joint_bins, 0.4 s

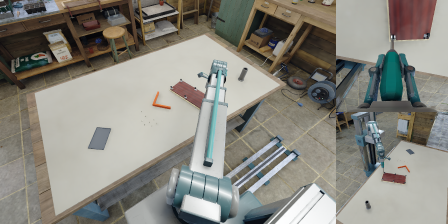R joints 48 87 79 79 3 -85 -63, 471 -457 148, 5 2 -100, 25 -97 -1, 28. Torso joints 680. Base. Camera 17 130 902, 51 -33 -79, -54 -84 0

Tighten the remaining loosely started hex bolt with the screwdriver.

128 128 128 128 128 128 128 0 128 128 128 128
